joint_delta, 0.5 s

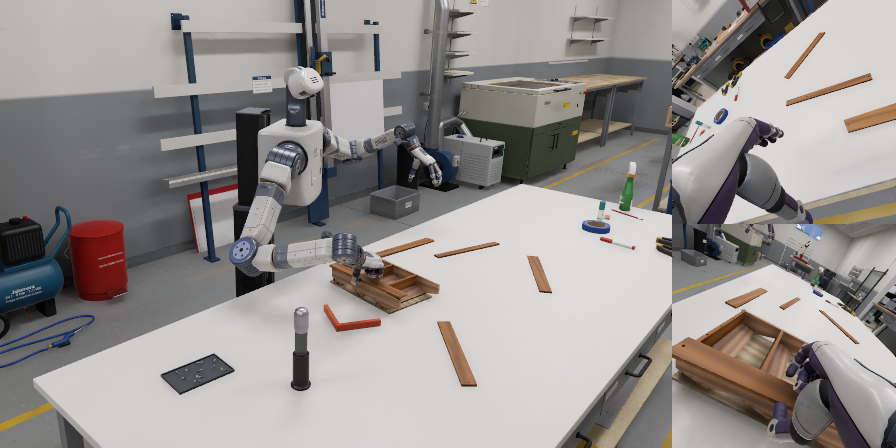R joints -12 44 27 105 97 -89 -49, 383 -375 61, -5 32 -94, 60 77 23, 21, tips 16 22 106, 17 72 108, 6 43 74, -10 40 66, -21 39 59. L joints 29 66 -12 118 71 -80 12, 500 340 202, 0 0 -100, -94 35 0, 96, tips 15 12 123, 21 -106 124, 4 -106 125, -13 -107 122, -28 -104 102. Torso joints 631. Base. Camera 619 -2015 815, -19 93 -33, 98 21 3

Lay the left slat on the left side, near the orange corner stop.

R509497490499500505503501t501499500i500500500m500500500r500500499l500500500 B500500500
